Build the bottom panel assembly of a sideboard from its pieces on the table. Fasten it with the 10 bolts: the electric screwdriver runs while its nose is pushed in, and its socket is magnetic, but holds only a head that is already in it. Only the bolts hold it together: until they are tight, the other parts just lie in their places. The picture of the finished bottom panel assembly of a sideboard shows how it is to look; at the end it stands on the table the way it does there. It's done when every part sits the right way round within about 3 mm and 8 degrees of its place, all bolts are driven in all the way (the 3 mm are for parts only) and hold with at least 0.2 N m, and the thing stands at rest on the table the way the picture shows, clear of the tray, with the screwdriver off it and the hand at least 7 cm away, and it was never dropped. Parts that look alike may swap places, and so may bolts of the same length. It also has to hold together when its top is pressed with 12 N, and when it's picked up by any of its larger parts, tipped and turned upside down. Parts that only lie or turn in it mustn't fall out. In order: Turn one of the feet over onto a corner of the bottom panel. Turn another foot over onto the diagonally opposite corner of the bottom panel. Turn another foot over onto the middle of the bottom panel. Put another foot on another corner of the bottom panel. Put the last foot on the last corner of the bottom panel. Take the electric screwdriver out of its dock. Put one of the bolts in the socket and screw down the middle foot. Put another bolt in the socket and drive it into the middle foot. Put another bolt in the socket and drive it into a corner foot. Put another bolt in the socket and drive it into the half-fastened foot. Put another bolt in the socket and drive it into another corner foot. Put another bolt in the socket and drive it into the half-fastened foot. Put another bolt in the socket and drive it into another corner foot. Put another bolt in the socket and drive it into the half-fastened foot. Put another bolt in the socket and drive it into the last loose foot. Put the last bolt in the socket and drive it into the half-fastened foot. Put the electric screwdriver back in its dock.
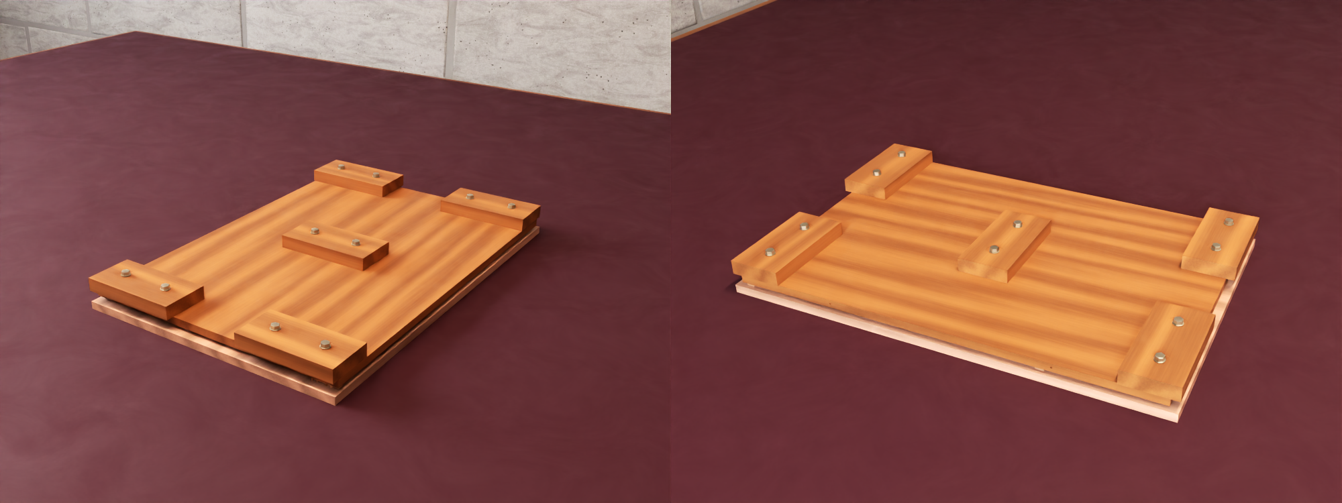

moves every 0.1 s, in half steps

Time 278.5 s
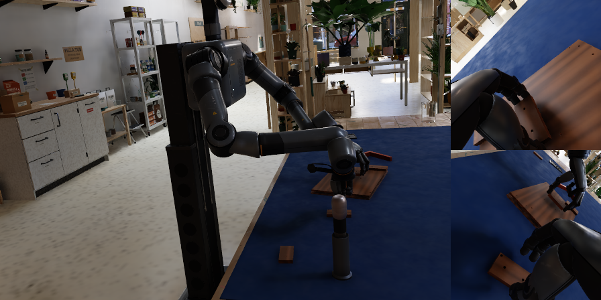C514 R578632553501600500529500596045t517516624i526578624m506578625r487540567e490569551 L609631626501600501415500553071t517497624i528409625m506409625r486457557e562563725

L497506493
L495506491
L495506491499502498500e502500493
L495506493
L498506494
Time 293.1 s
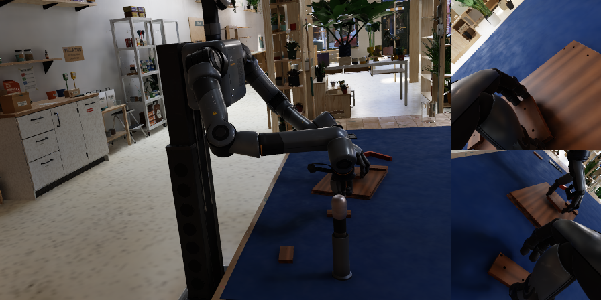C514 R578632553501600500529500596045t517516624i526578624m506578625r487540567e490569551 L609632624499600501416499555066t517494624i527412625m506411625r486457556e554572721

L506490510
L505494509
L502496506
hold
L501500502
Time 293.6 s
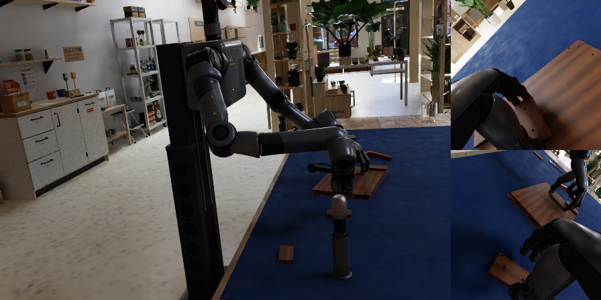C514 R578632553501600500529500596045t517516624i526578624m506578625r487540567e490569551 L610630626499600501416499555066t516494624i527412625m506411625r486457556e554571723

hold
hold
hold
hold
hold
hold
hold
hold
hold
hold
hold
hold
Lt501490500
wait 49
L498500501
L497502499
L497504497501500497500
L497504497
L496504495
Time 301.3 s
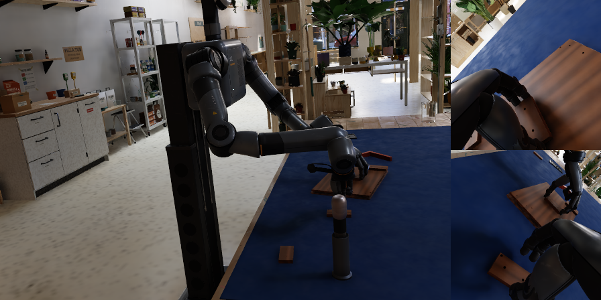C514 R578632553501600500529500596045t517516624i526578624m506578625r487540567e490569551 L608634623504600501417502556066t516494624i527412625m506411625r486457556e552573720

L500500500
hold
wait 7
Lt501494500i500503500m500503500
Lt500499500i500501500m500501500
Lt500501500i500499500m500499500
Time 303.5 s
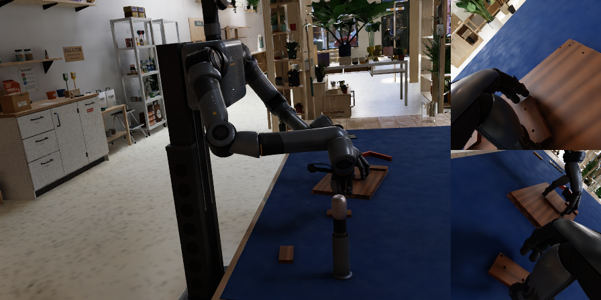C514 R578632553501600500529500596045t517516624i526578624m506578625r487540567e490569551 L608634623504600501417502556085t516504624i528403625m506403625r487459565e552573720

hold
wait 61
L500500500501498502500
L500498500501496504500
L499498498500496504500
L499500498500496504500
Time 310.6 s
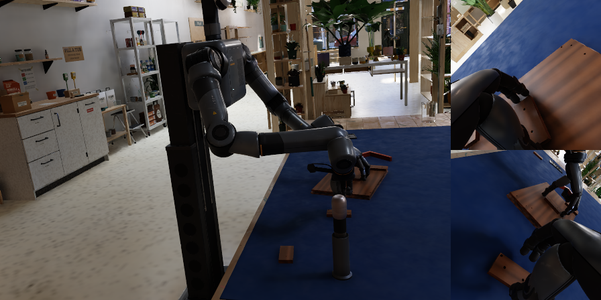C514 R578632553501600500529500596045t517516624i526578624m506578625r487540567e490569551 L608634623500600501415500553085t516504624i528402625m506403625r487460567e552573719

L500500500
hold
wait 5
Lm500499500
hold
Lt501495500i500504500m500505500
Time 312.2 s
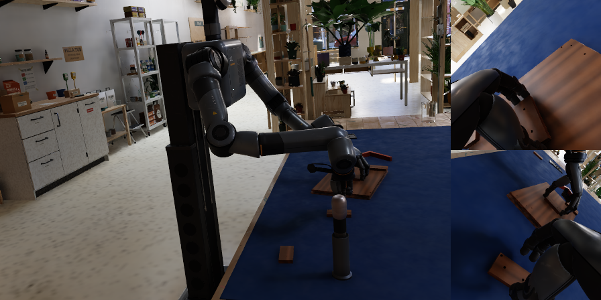C514 R578632553501600500529500596045t517516624i526578624m506578625r487540567e490569551 L608634623500600501415499553073t517498623i528408625m506409625r487460567e552573719

Lt500496500i500501500m500502500
Lt500491501i500502500m500504500r500500497
L498502501t500488501i500505501m500506500
Lr500500497
Li500505500m500507500r500500497
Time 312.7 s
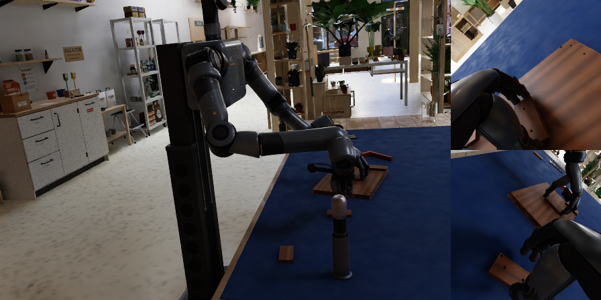C514 R578632553501600500529500596045t517516624i526578624m506578625r487540567e490569551 L607634623500600501415500553071t517496624i528408625m506408625r487460564e552573719

L501502502501500502500r500500497
Lt501490500r500500497
Lr500500497
hold
Lr500499497
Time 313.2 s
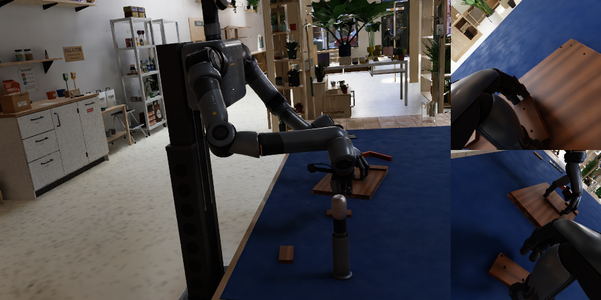C514 R578632553501600500529500596045t517516624i526578624m506578625r487540567e490569551 L607634623500600501415499553071t517496624i528409625m506408625r487460559e552573719

hold
L500502500
Lr500499499
hold
Lr500498499e431546471
hold
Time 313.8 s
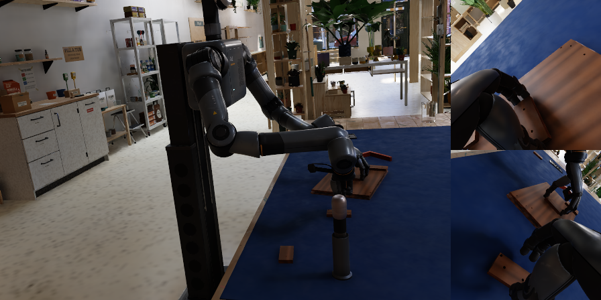C514 R578632554501600500529500596045t517516624i526578624m506578625r487540567e490569551 L608634623499600501415499553069t517495624i528410625m506410624r486457556e547577717

Lt500489500i500505501m500506500
hold
hold
Lt501490500i500505500
hold
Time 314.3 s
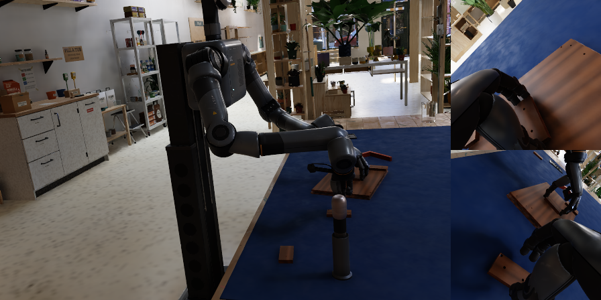C514 R578632553501600500529500596045t517516624i526578624m506578625r487540567e490569551 L607634623500600501415499553068t517495624i528410625m506410625r486457556e543579715

hold
hold
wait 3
L500500500
L500498500
L500492500
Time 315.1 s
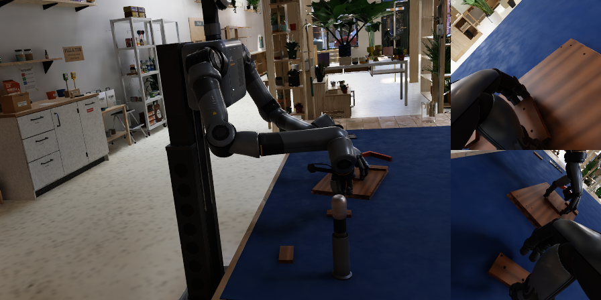C514 R578632553501600500529500596045t517516624i526578624m506578625r487540567e490569551 L607634623500600502415499553068t517495624i528410625m506410625r486457556e543579715

L500484500
L497474497
L491468493
L475464486
L459466477
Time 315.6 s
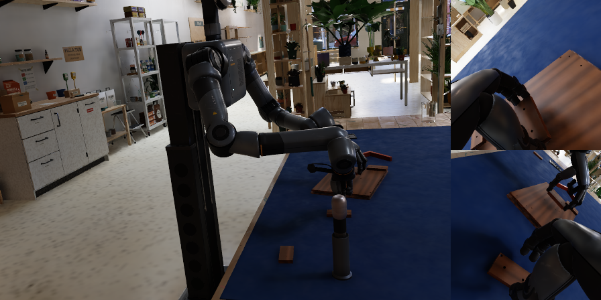C514 R578632553501600500529500596045t517516624i526578624m506578625r487540567e490569551 L604627621500600502415499553068t517495624i528410625m506410625r486457556e543579715

L439474470m500506499
L424484465
L418494459
L418500454499500498500
L429510461e478510476
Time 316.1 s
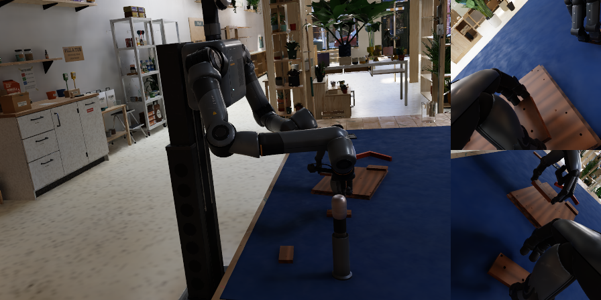C514 R578632553501600500529500596045t517516624i526578624m506578625r487540567e490569551 L584624610501600501415500553068t517495624i528410625m506410624r486457556e536583710

L446516469
L465524481
L479526489
L490522495
L497514499
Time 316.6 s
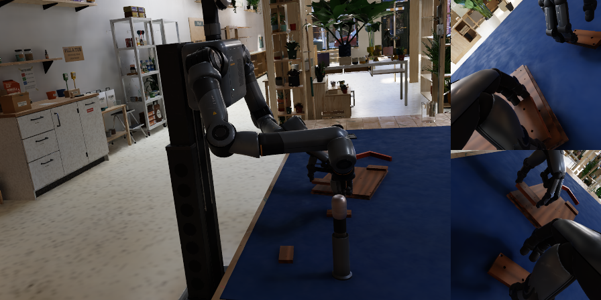C514 R578632553501600500529500596045t517516624i526578624m506578625r487540567e490569551 L577630606501600501415500553068t517495624i528410625m506410624r486457556e533584707

L500508500
hold
L500500500
hold
Lt500489500
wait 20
Li500505500
Li500505500
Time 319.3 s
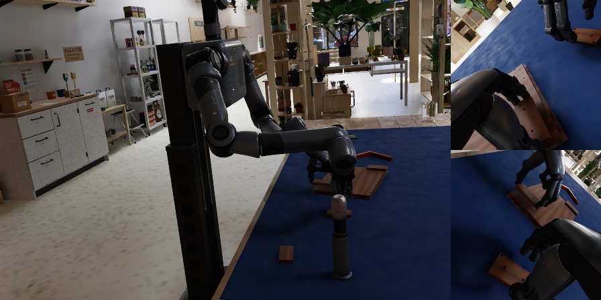C514 R578632553501600500529500596045t517516624i526578624m506578625r487540567e490569551 L577630606500600501415500553068t517495624i528410625m506410624r486457556e533584707

hold
hold
hold
hold
hold
hold
hold
hold
hold
hold
hold
hold
hold
hold
hold
hold
Lt501490500
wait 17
Li500505501
Li500505501
L500500500
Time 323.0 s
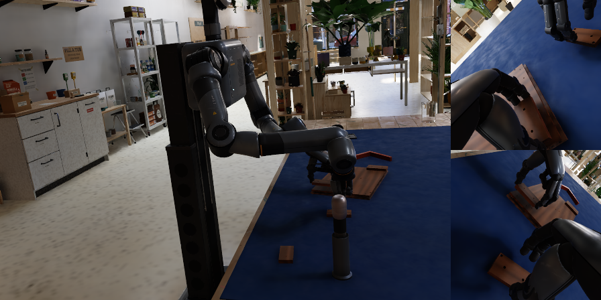C514 R578632553501600500529500596045t517516624i526578624m506578625r487540567e490569551 L577630606500600501415500553069t517495624i527410625m506411624r486457556e533584707

L499502498i500505500
L497504497i500505500
L496506495501502497500i500504500
L493506494i500504500
L495506493i500504500
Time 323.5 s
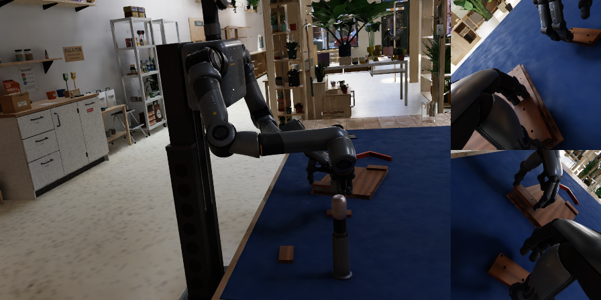C514 R578632553501600500529500596045t517516624i526578624m506578625r487540567e490569551 L576632605502600502416500554069t517495624i527410625m506411624r486457556e533584706

L495506493500502500500i500505500
L496506495499502498500i500505500
L497506497i500504500
L499504496i500504500
L499504496t500489500i500504501
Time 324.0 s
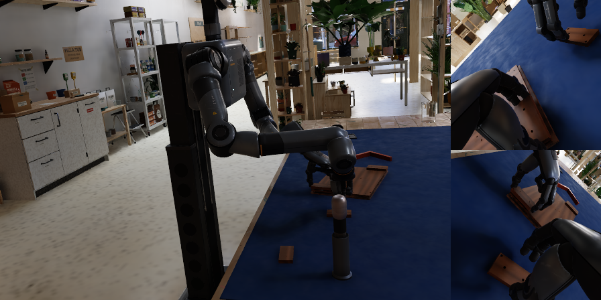C514 R578632553501600500529500596045t517516624i526578624m506578625r487540567e490569551 L575633603502600502416501554069t517495624i528410625m506411624r486457556e532584705

L499504498i500505501
L500504500i500505501
L500504500i500505500
L500506500i500505500
Li500505500
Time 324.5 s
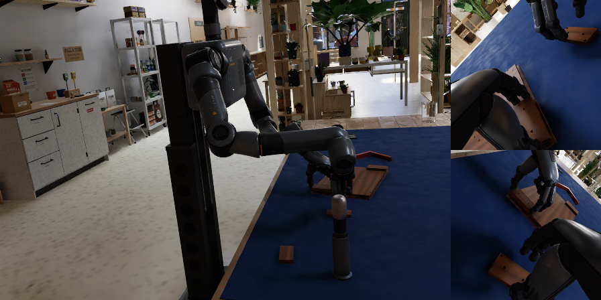C514 R578632553501600500529500596045t517516624i526578624m506578625r487540567e490569551 L575634603502600501416501554068t517495624i527410625m506411624r486457556e532584705

L500504500i500504500m499505500
L500500500t501489500i500504500m499505500
Li500504500m499505500
Li500505500m499506500
Li500505500m499506500
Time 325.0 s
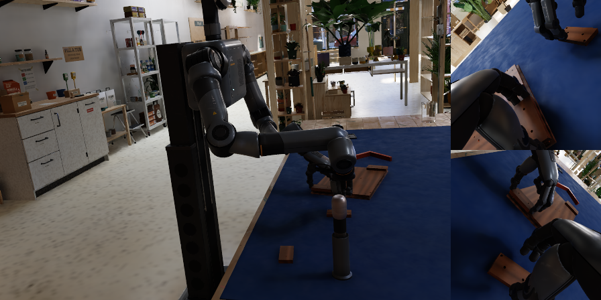C514 R578632553501600500529500596045t517516624i526578624m506578625r487540567e490569551 L575634603502600502416501554069t517495624i527410625m506410625r486457556e532584705

Li500505501m499506500
Li500504501m499506500
Li500505500
Li500505500m499506499
L501500502t501490500i500504500m499506499
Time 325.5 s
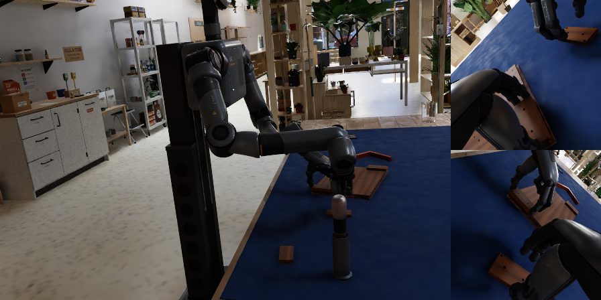C514 R578632553501600500529500596045t517516624i526578624m506578625r487540567e490569551 L575634603502600502416501554068t517495624i527410625m506411625r486457556e532584705

Lt500495500i500502500m500503500
Lt499500500i500500501m500500501
Lt500501500i500499500m500499500
Lt500502500i500498500m500498500
Lt500502500i500498500m500497500
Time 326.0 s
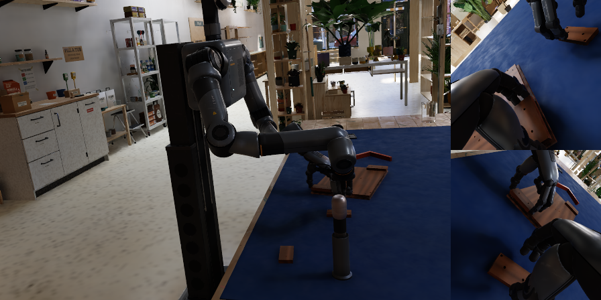C514 R578632553501600500529500596045t517516624i526578624m506578625r487540567e490569551 L575634603502600502416501554073t517498624i528408625m506408625r486457556e532584705

Lt500503500i500496500m500497500
Lt500506500i501494500m500494500r500502504
Li500496500m500494500r500503506
Lm500496500r500502507
Lr500501506
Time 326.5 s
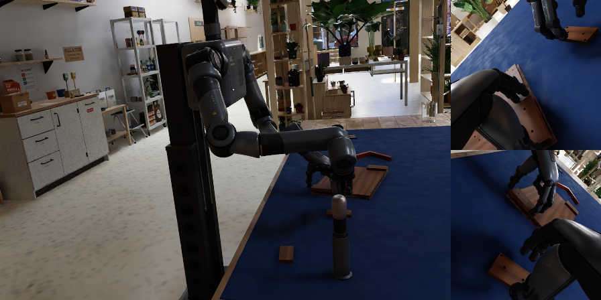C514 R578632553501600500529500596045t517516624i526578624m506578625r487540567e490569551 L575634603502600502416501554085t517504624i528403625m506402625r487459563e532584705

Lr500500504
Lr500500503
hold
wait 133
R498500501
R497504499
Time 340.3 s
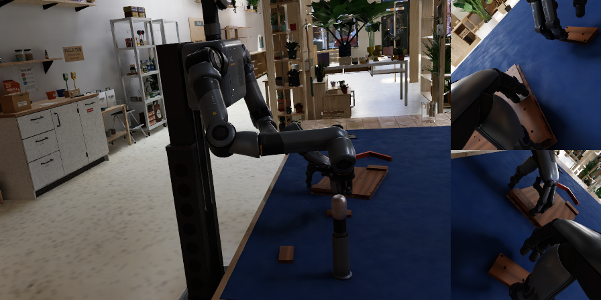C514 R578632553501600500529500596045t517516624i526578624m506578625r487540567e490569551 L575634603502600502416501554086t517504623i528403625m506402625r487459566e532584705

R499506498
R500506500
R500508500
R498510501
R498510501
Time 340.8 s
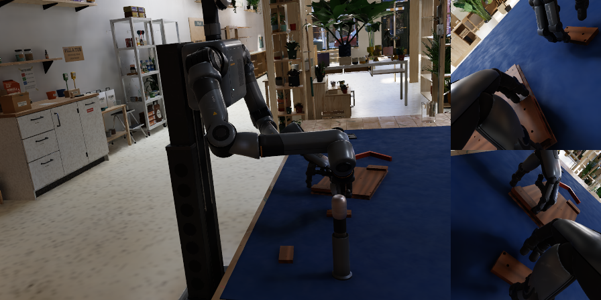C514 R578635553501600500529500596045t517516624i526578624m506578625r487540567e490569551 L575634603502600502416501554086t517504623i528403625m506402625r487459566e532584705

R498510501
R500512500
R500512500
R500510500
R500508500
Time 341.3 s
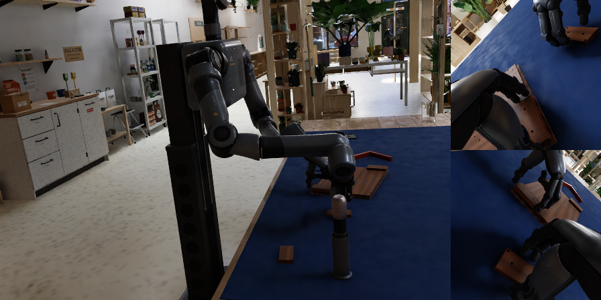C514 R577638553501600500529500596045t517516624i526578624m506578625r487540567e491570552 L575634603502600502416501554086t517504623i528403625m506402625r487459566e532584705

R500508500
R500508500
R497508499
R500500500
hold
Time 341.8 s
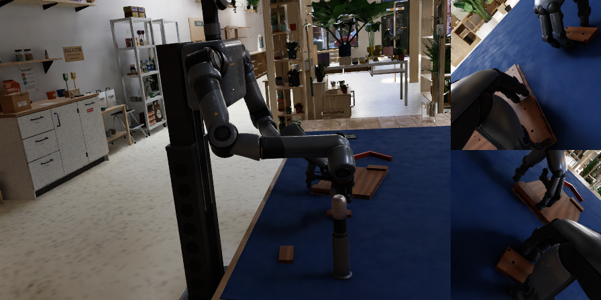C514 R578638553501600500529500596045t517516624i526578624m506578625r487540567e491570552 L575634603502600502416501554086t517504623i528403625m506402625r487459566e532584705

R500500500
hold
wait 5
Rt500505500i500496500m500495500
R499500498i500495500
Rt500505500m500495500
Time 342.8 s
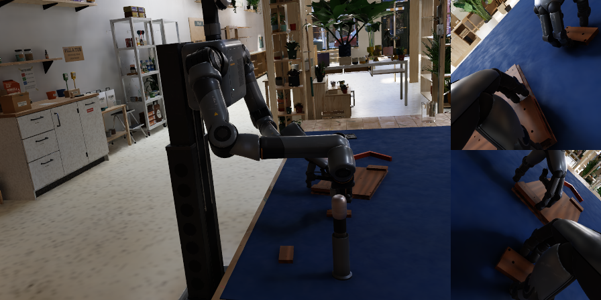C514 R577638553501600500529500596040t517518624i526575624m506575625r487540567e491570552 L575634603502600502416501554086t517504623i528403625m506402625r487459566e532584705

Rt500505500i500495500m500495500
Ri500496500m500495500
Rt500501500i500496500m500495500
Rt500503499i500499500m500499499
Rt500507499i500498500m500498499r500500498
R500502500t501512498i500497499m500497498r500500497
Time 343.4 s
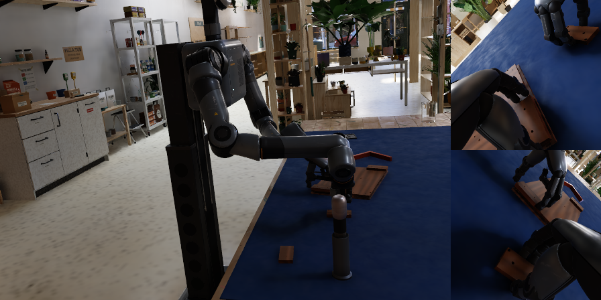C514 R577638553501600500529500596034t517521624i526571625m506571625r487540566e491570552 L575634603502600502416501554086t517504623i528403625m506402625r487459566e532584705

Rm500496499
Rt501512498i500495499m500494499r500500497
Rr500500497
hold
Rr500500497
Rm500495498
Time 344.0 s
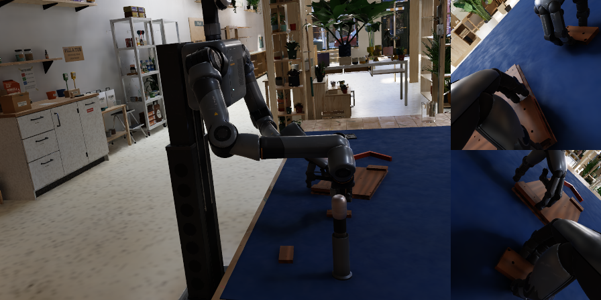C514 R577638553501600500529500596032t517521624i526571625m506570625r487540561e491570552 L575634603502600502416501554086t517504623i528403625m506402625r487459566e532584705

Rr500501497
hold
Rr500501498
Rr500501498
hold
Rr500501499
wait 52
Ri500495499 L500498500
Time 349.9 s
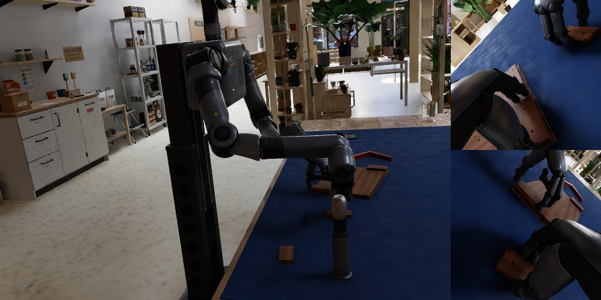C514 R577638553501600500529500596032t517521624i526571625m506570625r486543556e491570552 L575634603502600502416501554086t517504623i528403625m506402625r487459566e532584705

R500496500 L498490501
R500486500 L498480501
R498472501502502499500 L501466502499500503500
R496460506504502499500 L504454505498500505500t500504500i500496500m500497500e521494509
R496450512510500494500 L505448509494502511500m500496500
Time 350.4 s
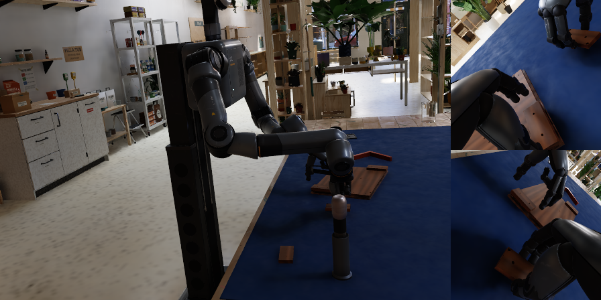C514 R577632554502600502529498596032t517522624i526571625m506570625r486543556e489570551 L575626604500600500416500555090t517507624i528400625m506400625r487459566e534584706

R499446520516500492500 L507450512492504518500
R497448527524500489500 L508456516488504526500
R495452532528500485500 L510462520485504529500
R495456538532500483500 L510464522482504532500
R497458542535500485500 L509464524481504533500
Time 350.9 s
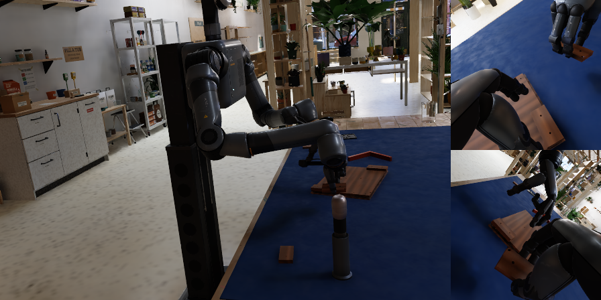C514 R576618563514596526527471592032t517522624i526571625m506570625r486543556e483571552 L577615608474596487420487559093t517508623i529399625m506398625r487459566e536583712

R496460545537500484500 L510464526478502532500
R493462543536500482500m500495499 L510466526477502528500
R496462545536500482500 L509466524474502527500
R496462545536500482500 L510466526471500526500e494494534
R499464543534500483500 L510464526471498524500
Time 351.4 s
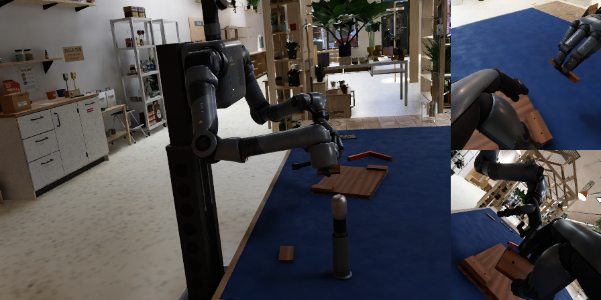C514 R575607576528579555520439577032t517522624i526571625m506570625r486543556e478576559 L579605615452580466425482564093t517508623i529399625m506398625r487459566e534582721

R499466543535500485500 L510464526470498522500
R498468546537500484500 L507466525467496519500
R496468546536500482500 L507468525466494517500
R494466547534500483500 L506464526465494515500
R494464547534500483500 L506462528465492514500
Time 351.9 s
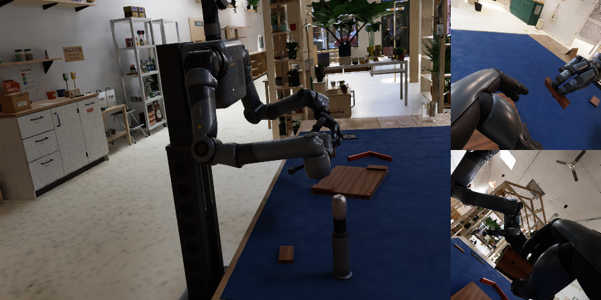C514 R575597589538552576509416553032t517522624i526571625m506570625r486543556e477581569 L580594621443557441425491565093t517508623i529399625m506398625r487459566e527582728

R497464548536500482500 L506464528466490513500
R497464548536500482500 L504466528466490511500
R498466546534500483500 L504466526465488509500
R500464545534500483500e504512539 L506464526464488507500
R498462546536500482500e499506524 L505464524464486507500
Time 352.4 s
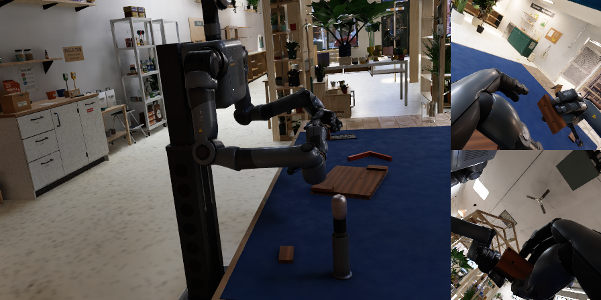C514 R574586602544518588494403523032t517522624i526571625m506570625r486543556e477585581 L582583628447530421418505557093t517508623i529399625m506398625r487459566e515583731

R496464545534500483500e495502510 L504466522466486507500
R495468538529500487500e497502508 L501472513472488504500
R497474531524500489500 L496478501477490502500
R498484522516500492500 L493482492484492502500
R499490515509500495500t501511498 L491488486488496502500
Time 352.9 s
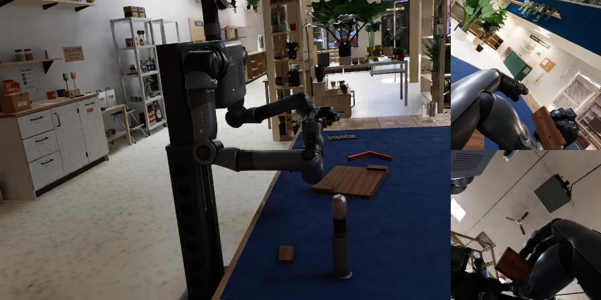C514 R573579611545494589484401501032t517522624i526571625m506570625r486543556e476586585 L582576629455510412413514547093t517508623i529399625m506398625r487459566e505584728

L490496485
R499498503502498499500 L493500488
L497500493
R500500500
hold
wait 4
